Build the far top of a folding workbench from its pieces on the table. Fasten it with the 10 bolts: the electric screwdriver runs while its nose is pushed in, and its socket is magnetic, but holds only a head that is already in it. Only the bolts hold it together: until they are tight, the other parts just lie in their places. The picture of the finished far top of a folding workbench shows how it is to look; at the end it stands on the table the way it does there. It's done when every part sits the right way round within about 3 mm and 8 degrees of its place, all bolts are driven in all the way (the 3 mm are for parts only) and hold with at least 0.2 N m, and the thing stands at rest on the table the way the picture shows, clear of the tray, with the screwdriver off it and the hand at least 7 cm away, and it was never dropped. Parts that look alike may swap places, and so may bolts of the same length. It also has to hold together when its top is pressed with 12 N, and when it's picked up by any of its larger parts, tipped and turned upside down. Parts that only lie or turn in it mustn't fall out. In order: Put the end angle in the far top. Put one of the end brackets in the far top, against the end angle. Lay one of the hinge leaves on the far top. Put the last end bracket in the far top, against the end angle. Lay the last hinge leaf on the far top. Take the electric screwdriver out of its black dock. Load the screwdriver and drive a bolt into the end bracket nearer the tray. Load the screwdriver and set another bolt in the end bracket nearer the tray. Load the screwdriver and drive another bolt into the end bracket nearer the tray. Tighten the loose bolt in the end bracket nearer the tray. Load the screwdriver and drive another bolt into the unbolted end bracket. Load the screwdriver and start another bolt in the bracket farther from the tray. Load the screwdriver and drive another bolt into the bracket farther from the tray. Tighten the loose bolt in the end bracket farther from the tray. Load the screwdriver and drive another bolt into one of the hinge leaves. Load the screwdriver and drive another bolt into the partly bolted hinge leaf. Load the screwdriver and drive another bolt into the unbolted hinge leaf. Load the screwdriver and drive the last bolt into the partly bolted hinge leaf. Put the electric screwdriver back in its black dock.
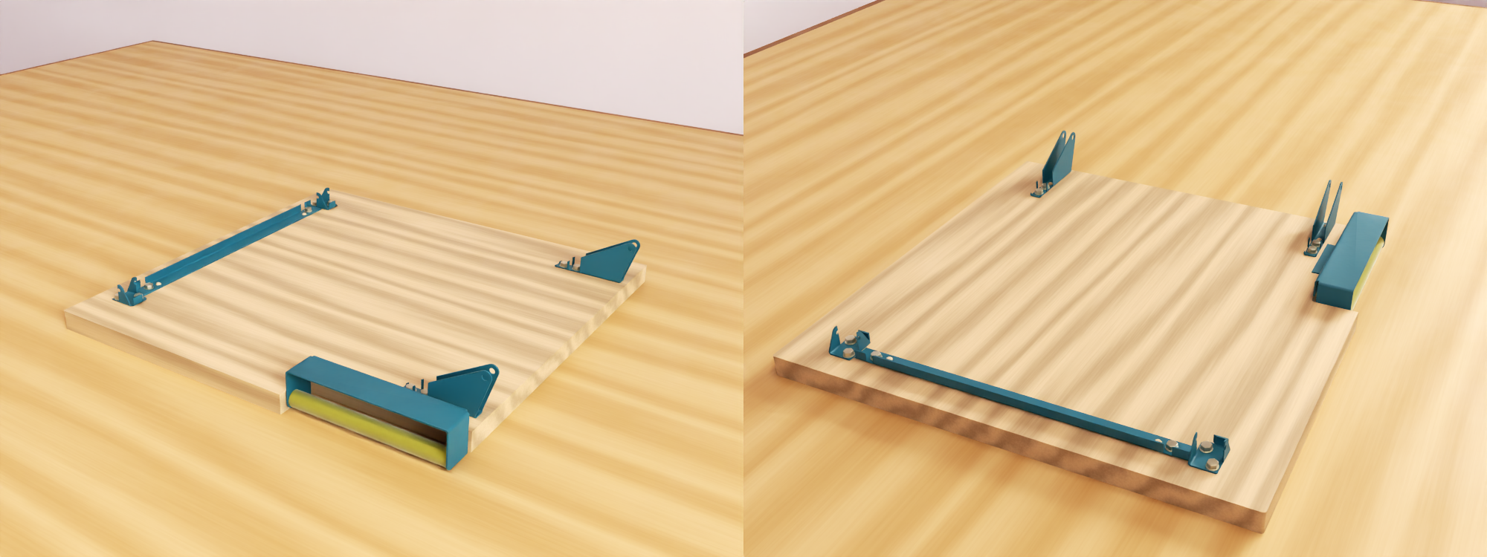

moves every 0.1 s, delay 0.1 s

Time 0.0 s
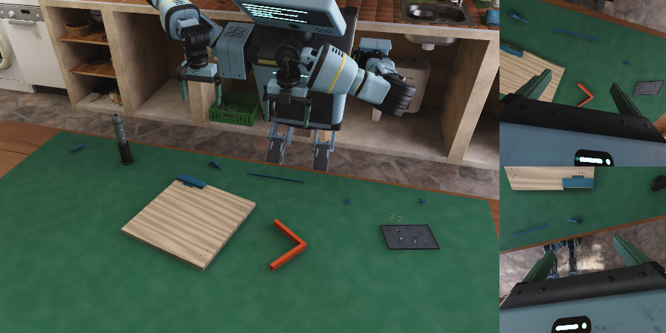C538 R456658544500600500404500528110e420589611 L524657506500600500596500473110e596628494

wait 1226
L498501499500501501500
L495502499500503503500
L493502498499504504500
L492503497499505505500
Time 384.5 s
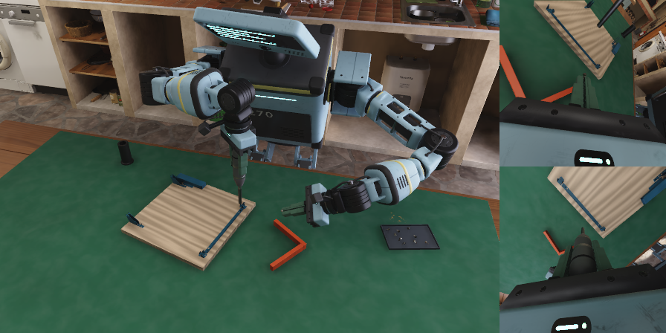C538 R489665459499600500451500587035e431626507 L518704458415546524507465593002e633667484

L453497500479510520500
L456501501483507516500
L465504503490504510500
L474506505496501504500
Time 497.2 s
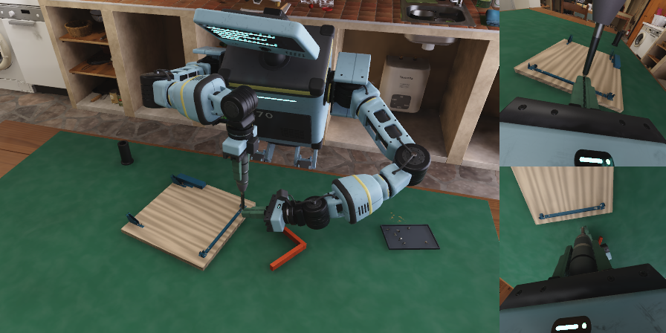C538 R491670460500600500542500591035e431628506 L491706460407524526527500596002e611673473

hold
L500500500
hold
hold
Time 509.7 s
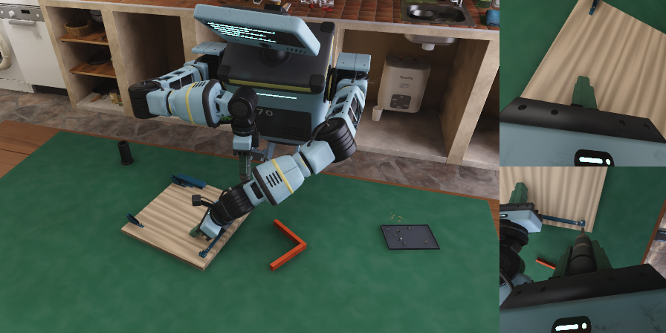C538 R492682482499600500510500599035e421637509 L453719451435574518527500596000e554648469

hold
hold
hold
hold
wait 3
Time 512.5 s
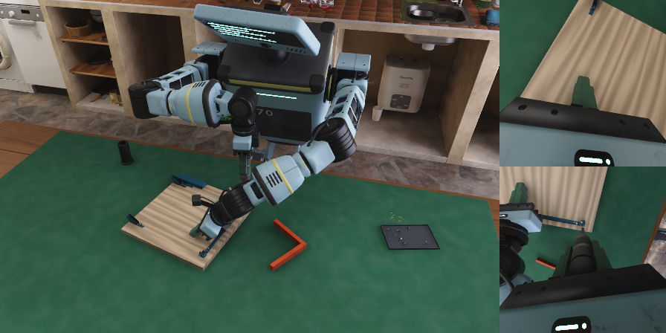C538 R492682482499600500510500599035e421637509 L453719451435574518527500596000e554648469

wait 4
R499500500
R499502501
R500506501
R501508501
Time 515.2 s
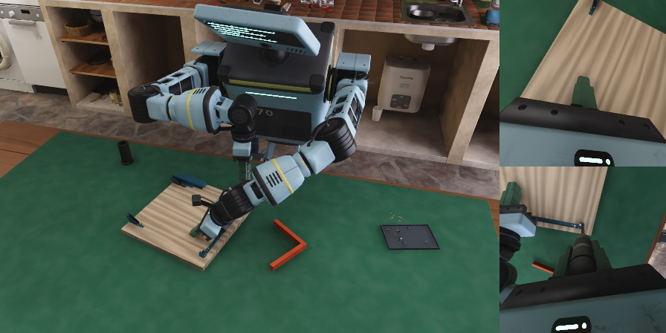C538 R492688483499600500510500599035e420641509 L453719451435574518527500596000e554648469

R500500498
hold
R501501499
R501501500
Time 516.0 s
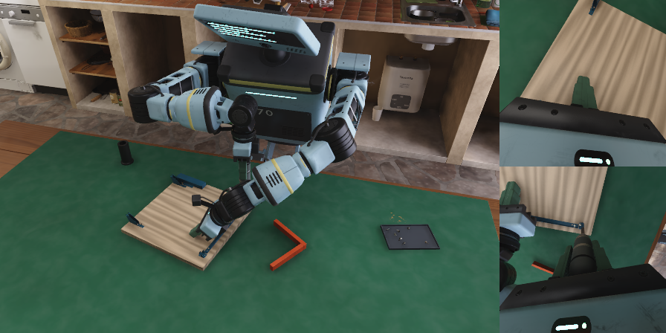C538 R492688483499600500510500599035e420641509 L453719451435574518527500596000e554648469

hold
R499501498500500500500
hold
R499500498 L500504500500500499500
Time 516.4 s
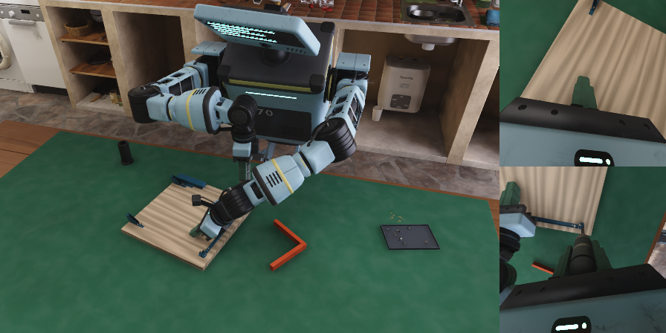C538 R492688483500600501510499600035e420641509 L453719451435574518527500596000e554648469

R500500498
hold
R501500500
R501500501
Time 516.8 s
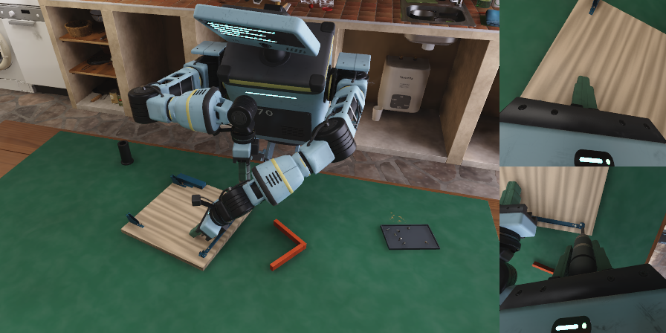C538 R492688482499600500510500599035e420641509 L453719451435574518527500596000e553648469

hold
R499499501
R499500500
hold
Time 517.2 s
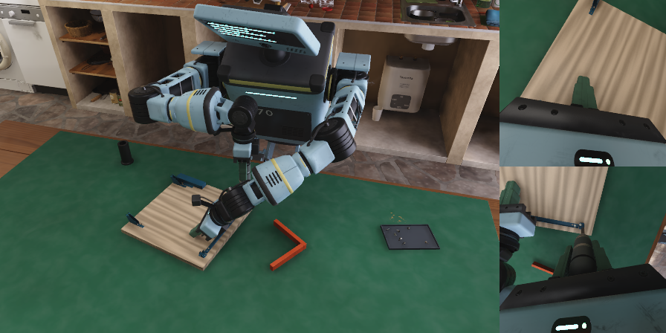C538 R492688483499600500510500600035e420641509 L453719451435574518527500596000e553648469

R500500499
R500500499
hold
hold
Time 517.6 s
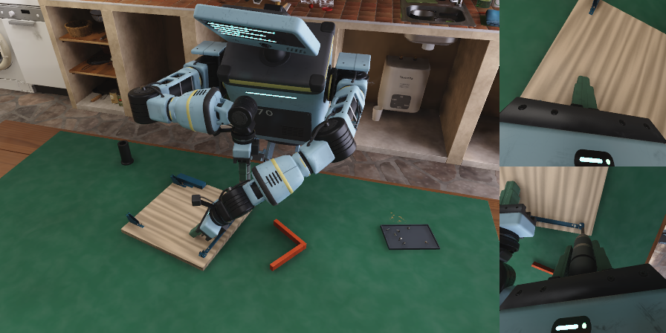C538 R492689483499600500510500600035e420641509 L453719451435574518527500596000e553648469

hold
hold
Re504533497
hold
hold
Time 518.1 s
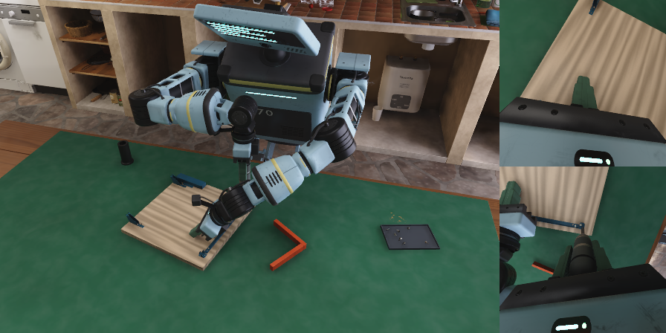C538 R492688483499600500510500600035e421647508 L453719451435574518527500596000e553648469

hold
hold
hold
R499501499
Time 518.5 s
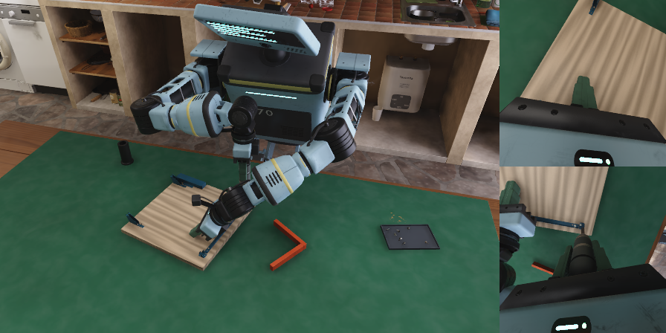C538 R492689483499600500510500600035e421650508 L453719451435574518527500596000e553648469

hold
hold
hold
R500501499
R500500499
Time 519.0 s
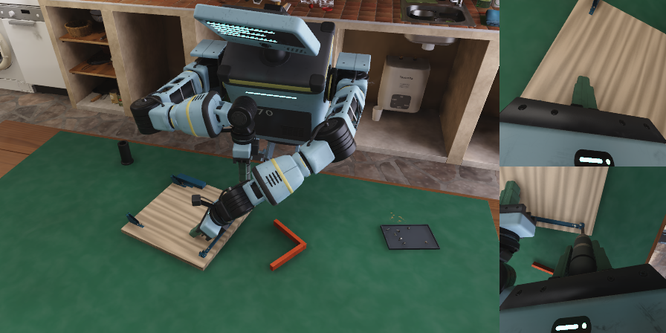C538 R492689483500600500510500599035e421650508 L453719451435574518527500596000e553648469

hold
R501500500
R500500500
hold
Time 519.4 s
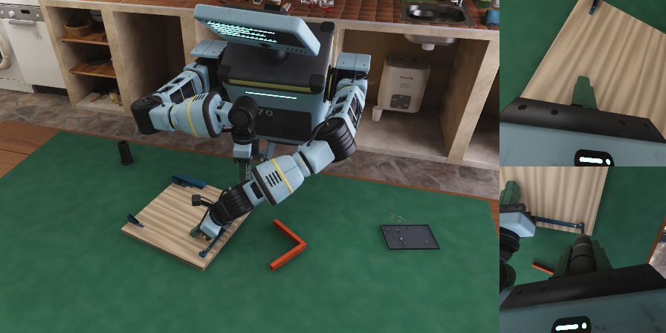C538 R492689483499600500510500600035e421650508 L453719451435574518527500596000e553648469

R499501500
hold
R500500499
hold
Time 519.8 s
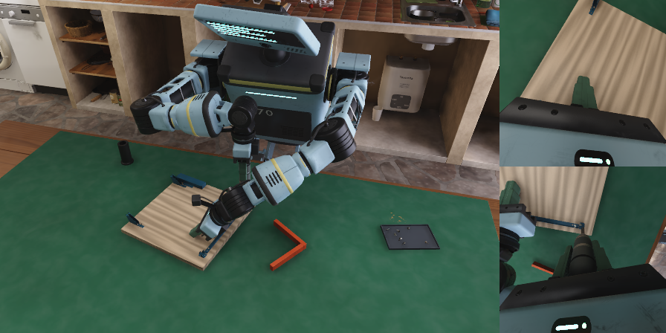C538 R492689483500600500510500600035e421650508 L453719451435574518527500596000e553648469

hold
hold
hold
hold
Re501511500
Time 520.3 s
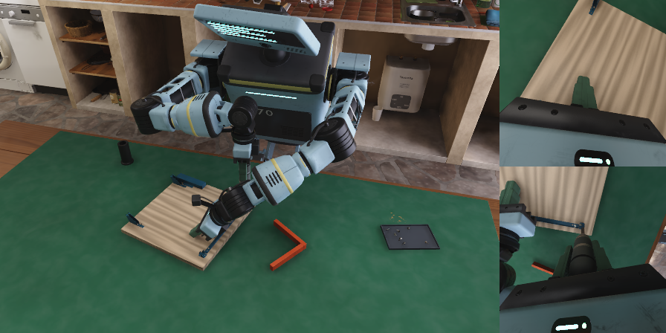C538 R492689483499600500510500600035e421650508 L453719451435574518527500596000e553648469

hold
hold
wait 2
R500501499
R499501499
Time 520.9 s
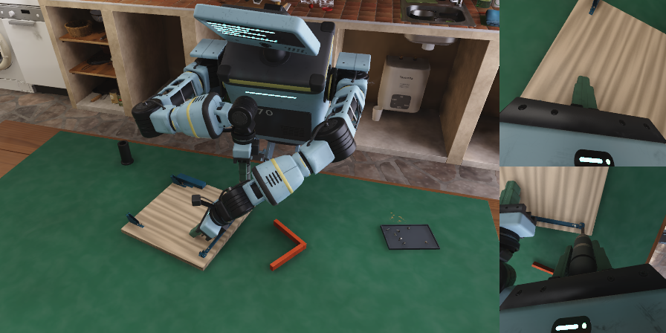C538 R492689483499600500510500599035e422652508 L453719451435574518527500596000e553648469

R499500500
R499500500
R499500499
R499501498
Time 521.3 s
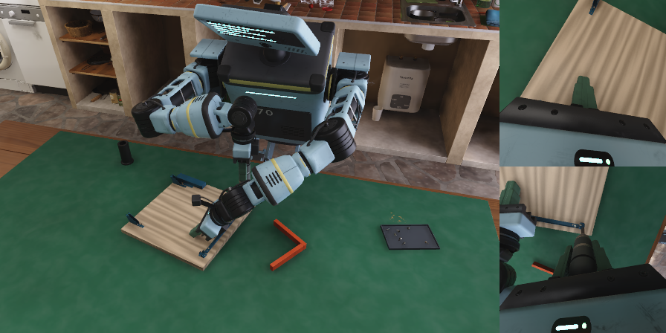C538 R492689483500600500510500600035e422652508 L453719451435574518527500596000e553648469

hold
R501500499
hold
hold
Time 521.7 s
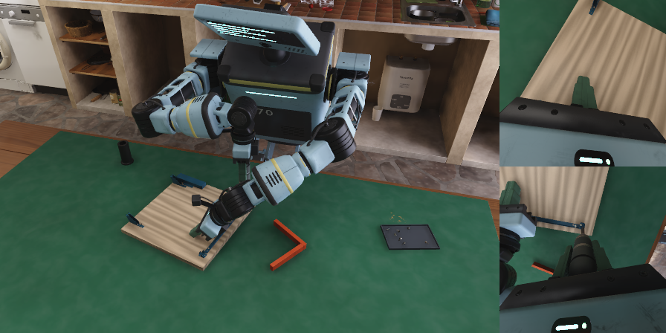C538 R492689482499600500510500599035e422652508 L453719451435574518527500596000e553648469

R501500500
hold
R500500501
hold
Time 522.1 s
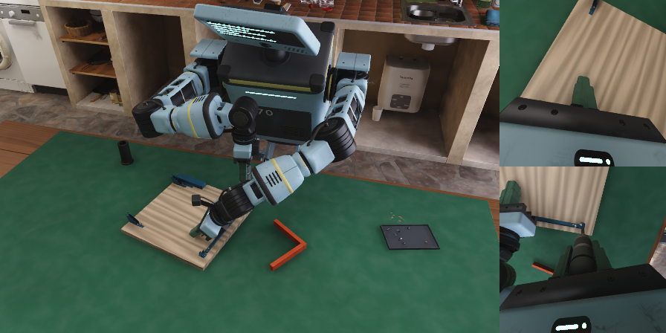C538 R492689482499600500510500599035e422652508 L453719451435574518527500596000e553648469

hold
R499501500
hold
hold
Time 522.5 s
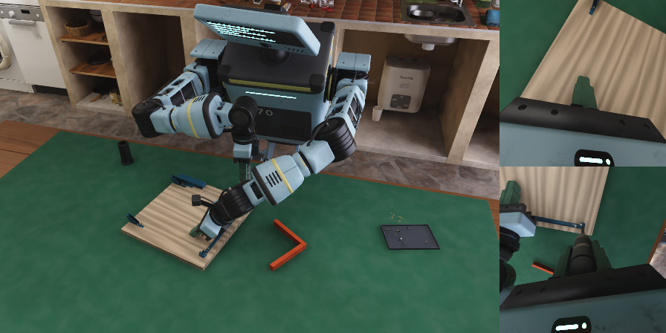C538 R492689482499600500510501600035e422652508 L453719451435574518527500596000e553648469

R499500500
hold
R500500499
hold
R500501500
hold
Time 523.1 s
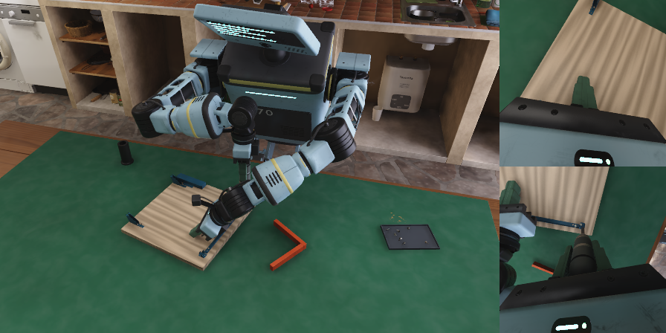C538 R492689482499600500510500599035e422652508 L453719451435574518527500596000e553648469

hold
hold
hold
Re502510500
hold
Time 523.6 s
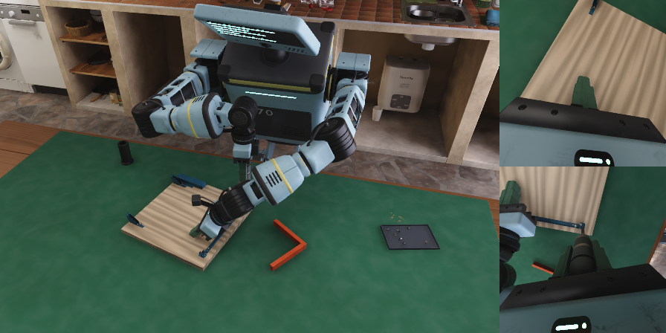C538 R492689482499600500510500600035e422652508 L453719451435574518527500596000e553648469

hold
hold
R500502500
R500503500
hold
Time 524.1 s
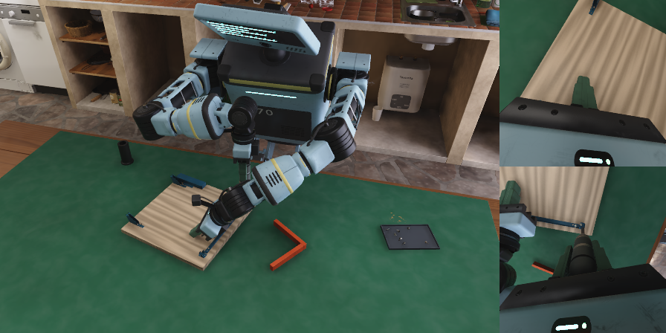C538 R492689482499600500510500599035e422655508 L453719451435574518527500596000e553648469

R500503499
hold
R500503500
R500503500
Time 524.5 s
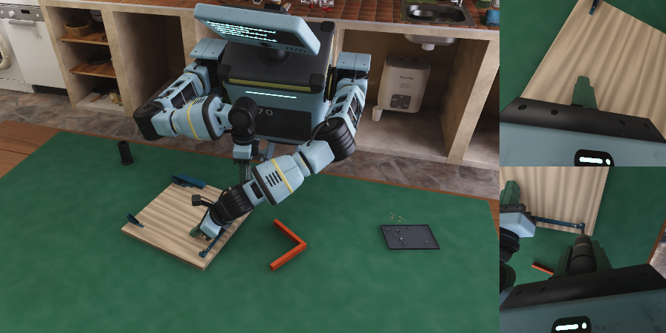C538 R492689482499600500510500599035e423655508 L453719451435574518527500596000e553648469

R500504500
hold
hold
hold
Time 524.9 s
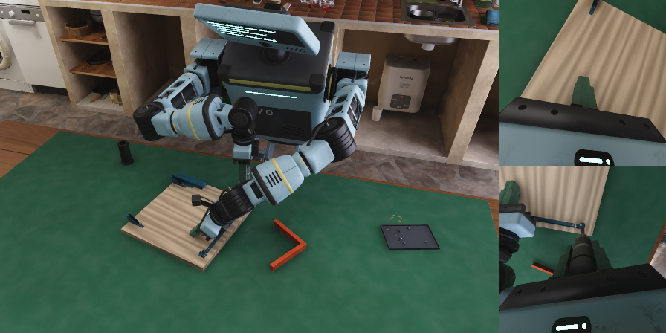C538 R492689482499600500510500599035e422655508 L453719451435574518527500596000e553648469

hold
R500504500
hold
hold
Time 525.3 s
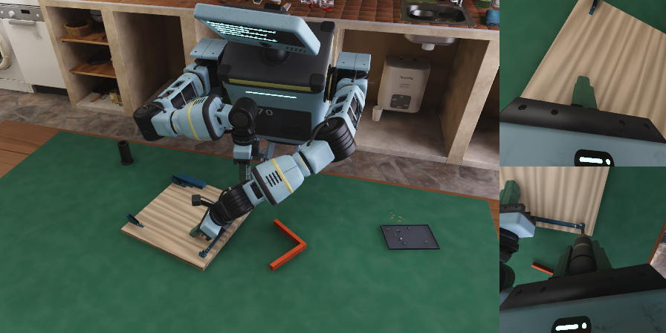C538 R492690482499600500510500600035e422655508 L453719451435574518527500596000e553648469

hold
hold
R500504500
hold
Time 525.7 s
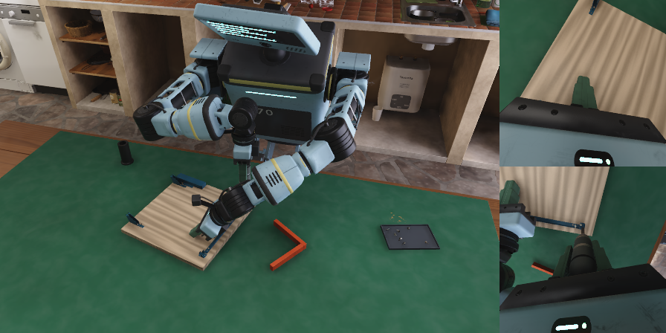C538 R492690482499600500510500600035e422655508 L453719451435574518527500596000e553648469

hold
hold
hold
R500504499
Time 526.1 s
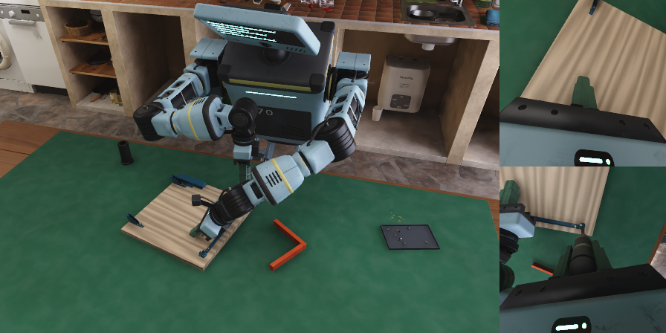C538 R492690482499600500510501600035e422655508 L453719451435574518527500596000e553648469

hold
hold
hold
R500504500
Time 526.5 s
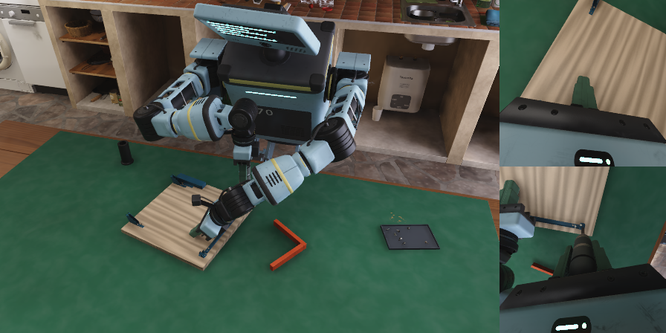C538 R492690482499600500510500599035e423656508 L453719451435574518527500596000e553648469

hold
hold
hold
hold
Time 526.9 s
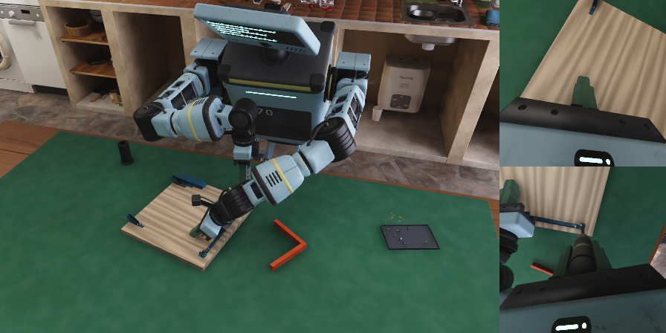C538 R492690482499600500509500600035e422656508 L453719451435574518527500596000e553648469

hold
hold
hold
Re501509500
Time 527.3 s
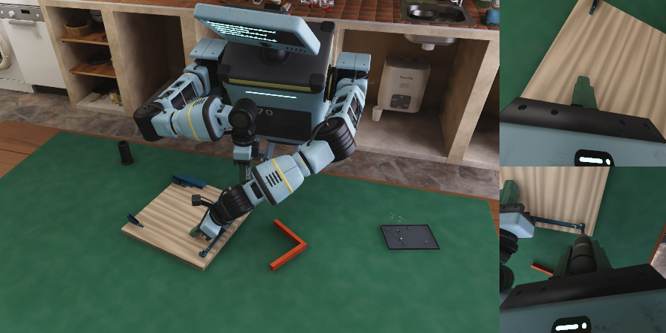C538 R492690482499600500510500600035e422656508 L453719451435574518527500596000e553648469

hold
hold
hold
R499501500e498496501
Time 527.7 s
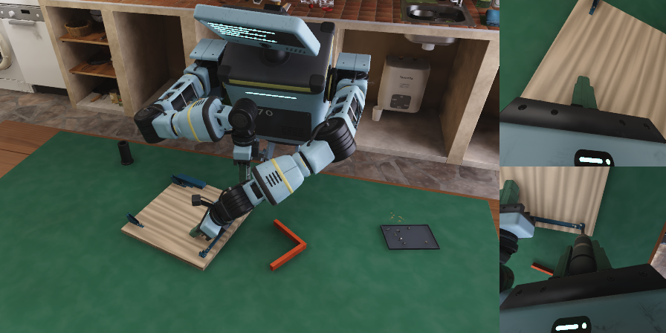C538 R492690482499600500510500600035e423657508 L453719451435574518527500596000e553648469

R499499500e497491501
R499495500e497488500
R500491500e498485499
R500484500e499478499
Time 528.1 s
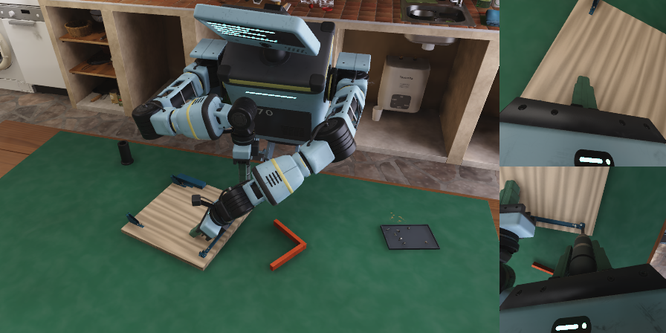C538 R492689482500600500510500600035e422654508 L453719451435574518527500596000e553648469

R501482499e499475500
R500486499e499479501
R499490499e498484501
R499493499e498488501
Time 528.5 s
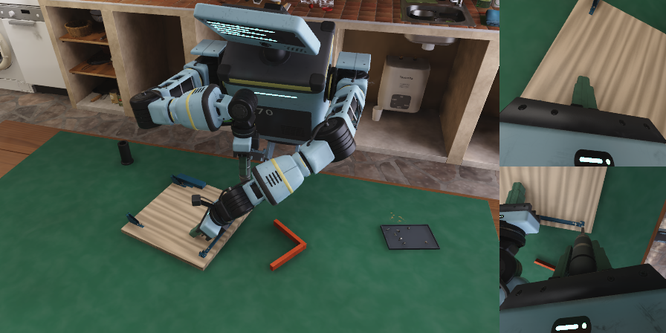C538 R492683482499600500510500600035e422645508 L453719451435574518527500596000e553648469

R499495500
Re499493502
hold
R500500499
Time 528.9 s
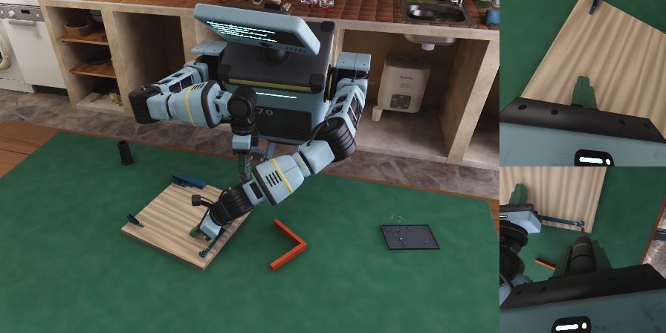C538 R492681482499600500510500600035e421641508 L453719451435574518527500596000e553648469

hold
hold
hold
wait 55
R499501500
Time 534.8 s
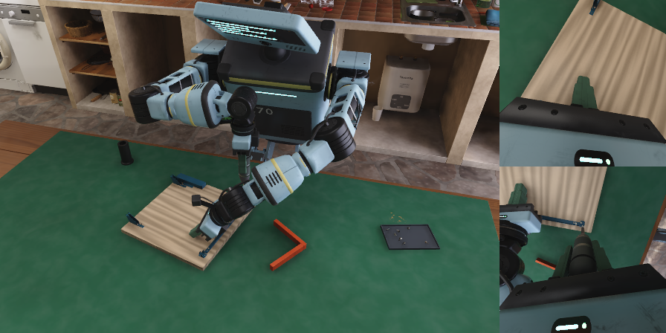C538 R492681482499600500510500600035e421641508 L453719451435574518527500596000e553648469

R497502500
R495503500
R495504500
R495505500
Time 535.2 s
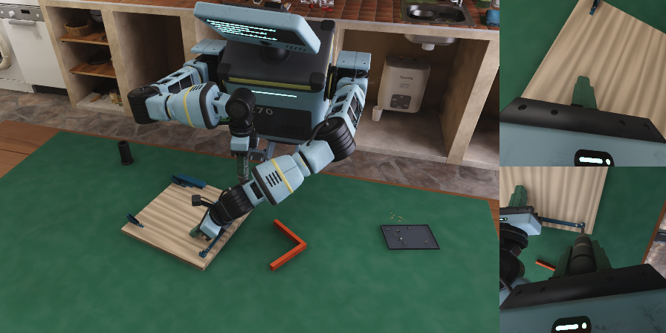C538 R490683482499600500510500599035e420642509 L453719451435574518527500596000e553648469

R495505499
R497505499
R499505499
R500506499
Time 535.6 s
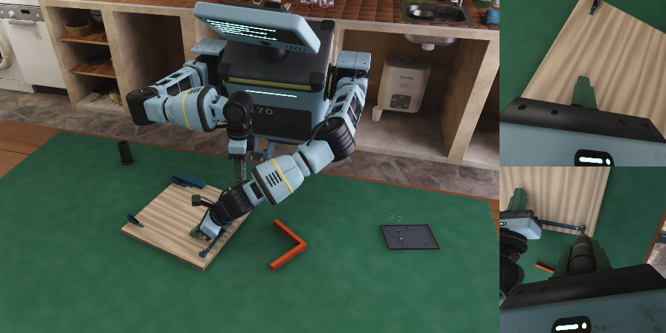C538 R489685482499600500510500600035e418643510 L453719451435574518527500596000e553648469

R500506499
R500505499
R500504499
hold
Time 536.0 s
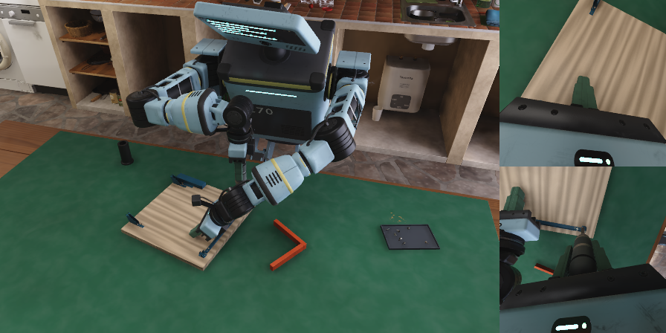C538 R489688482499600500510500600035e418645510 L453719451435574518527500596000e553648469

R500501500
hold
hold
hold
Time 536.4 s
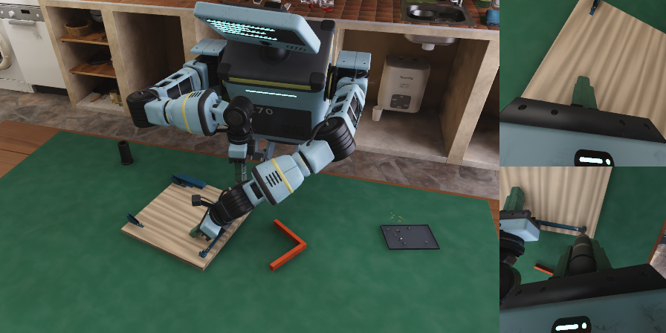C538 R489688482499600500510500600035e418645510 L453719451435574518527500596000e553648469

hold
hold
hold
R500502499
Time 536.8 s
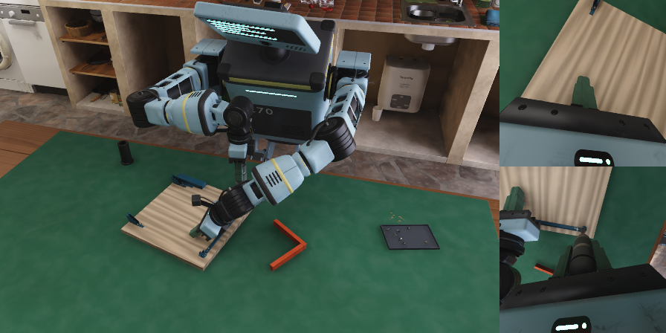C538 R489688482499600500510500600035e418645510 L453719451435574518527500596000e553648469

R500503499
hold
R500503500
hold
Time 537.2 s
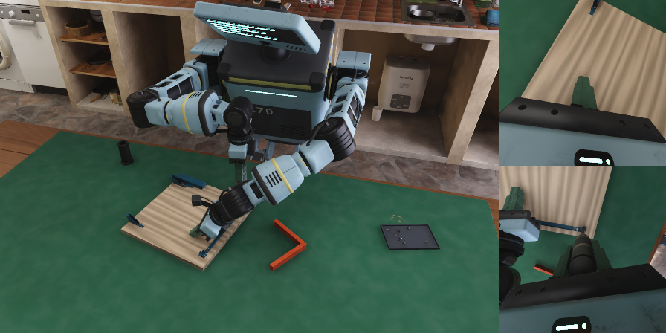C538 R489689482499600500510500599035e418645510 L453719451435574518527500596000e553648469

hold
R499503499
hold
hold
